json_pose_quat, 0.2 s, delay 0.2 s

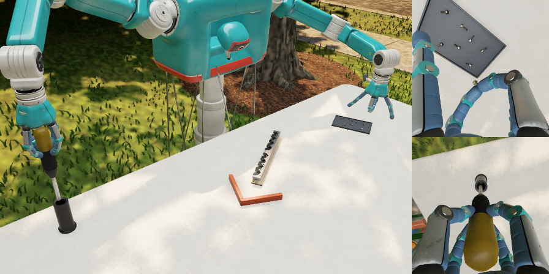R 225 -734 263, -1 -1 -100, 86 52 -1, 26, tips 0 -19 123, 20 0 123, 0 21 123, -20 0 123. L 497 401 81, 0 -2 -100, -23 97 -2, 0, tips 0 5 111, 84 0 118, 0 -6 110, -78 0 121. Base. Camera 1002 -911 734, -64 56 -53, 66 75 0
{"right": {"position": [0.225, -0.734, 0.263], "rotation": [0.001, -0.492, -0.871, 0.005], "gripper": 0.026, "thumb": [0.000, -0.019, 0.123], "index": [0.020, 0.000, 0.123], "middle": [0.000, 0.021, 0.123], "ring": [-0.020, 0.000, 0.123]}, "left": {"position": [0.497, 0.401, 0.081], "rotation": [0.003, 0.114, -0.993, 0.011], "gripper": 0.000, "thumb": [0.000, 0.005, 0.111], "index": [0.084, 0.000, 0.118], "middle": [0.000, -0.006, 0.110], "ring": [-0.078, 0.000, 0.121]}, "base": [0.000, 0.000, 0.000]}

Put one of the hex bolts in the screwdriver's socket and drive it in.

{"right": {"position": [0.229, -0.701, 0.290], "rotation": [0.009, -0.495, -0.869, -0.013], "gripper": 0.011, "thumb": [-0.001, 0.005, 0.108], "index": [-0.011, 0.001, 0.102], "middle": [-0.004, -0.014, 0.099], "ring": [0.014, 0.001, 0.099]}, "left": {"position": [0.480, 0.377, 0.093], "rotation": [-0.011, -0.123, -0.991, 0.047], "thumb": [0.000, 0.001, 0.108], "index": [0.086, 0.000, 0.117], "middle": [0.000, -0.001, 0.107]}}
